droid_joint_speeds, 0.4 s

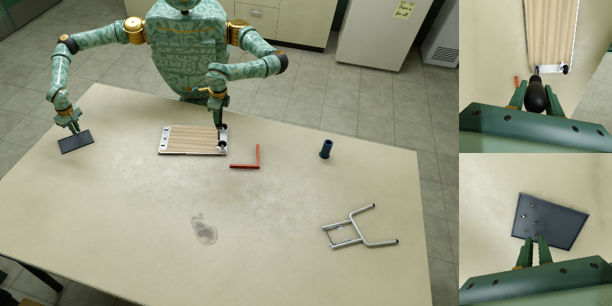R joints 83 78 -85 90 -121 91 -78, 470 -510 802, 0 0 -100, 89 -45 0, 12. L joints 106 36 -82 95 138 -124 -1, 535 168 975, 0 -1 -100, -97 26 0, 34. Torso joints 232. Base. Camera 1477 246 1854, -65 -2 -76, -4 100 1

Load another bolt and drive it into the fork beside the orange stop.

[-0.01, -0.01, 0.00, -0.02, 0.01, -0.02, 0.00, 0.89, -0.02, 0.00, 0.00, 0.00, -0.02, 0.01, -0.01, 0.78, 0.000, 0.000, 0.000, 0.000]
